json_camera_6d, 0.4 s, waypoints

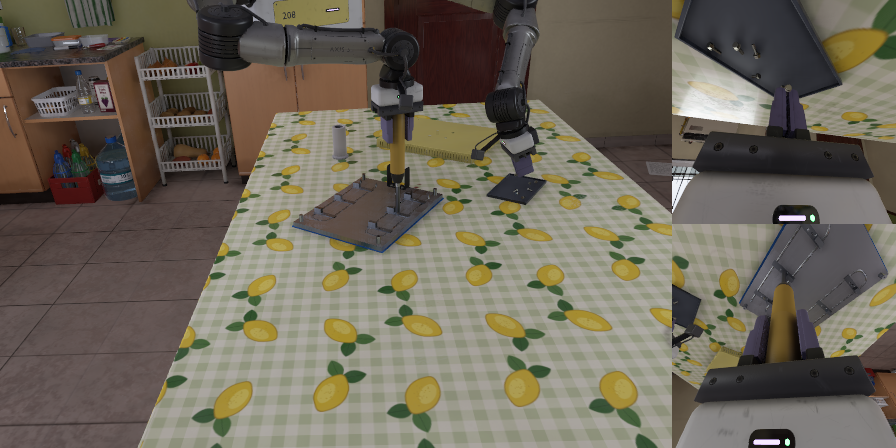R 128 -189 1137, 6 88 47, -97 17 -20, 31. L 459 -134 1321, 40 80 45, -7 -46 88, 2. Base. Camera 571, -6 -88 -47
{"right": {"position": [0.128, -0.189, 1.137], "rotation": [0.255, 0.438, -0.862, -0.965, 0.169, -0.200], "gripper": 0.031}, "left": {"position": [0.459, -0.134, 1.321], "rotation": [-0.913, 0.386, 0.130, -0.070, -0.464, 0.883], "gripper": 0.002}, "base": [0.000, 0.000, 0.000]}

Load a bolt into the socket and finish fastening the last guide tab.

{"right": {"position": [0.126, -0.185, 1.140], "rotation": [0.257, 0.442, -0.859, -0.965, 0.172, -0.199], "gripper": 0.000}, "left": {"position": [0.389, -0.130, 1.272], "rotation": [-0.995, -0.023, -0.102, -0.080, -0.452, 0.888], "gripper": 0.000}, "base": [0.000, 0.000, 0.000]}
